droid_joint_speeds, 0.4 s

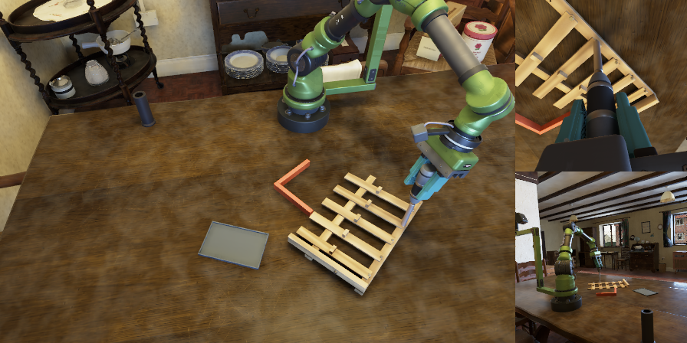R joints -40 35 -23 79 -29 84 -103, 459 136 919, 5 -31 -95, 98 17 0, 34. Camera 884 -242 1508, -66 6 -74, 14 99 -4

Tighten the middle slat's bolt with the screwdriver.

[0.00, 0.00, 0.01, 0.03, 0.01, -0.03, 0.02, 1.00]
